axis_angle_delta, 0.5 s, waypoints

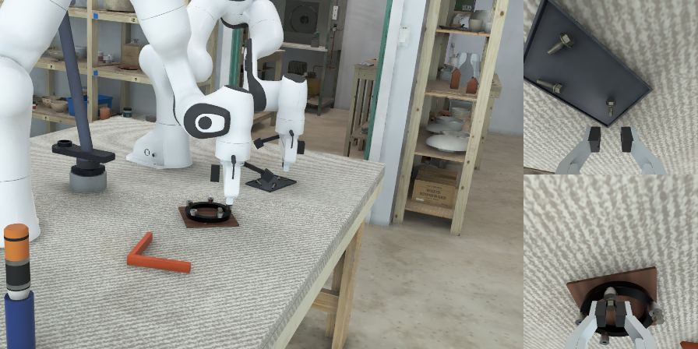R 430 15 54, 0 1 -100, 43 -90 -1, 10. L 453 396 55, 0 0 -100, -41 91 0, 22. Camera 952 -1217 528, -32 90 -29, 93 36 9

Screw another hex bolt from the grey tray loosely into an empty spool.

right position: -0.1 -0.1 -0.2; rotation: -0.01 0.01 -1.00 44.3; gripper: 0.5
left position: 0.0 0.0 0.0
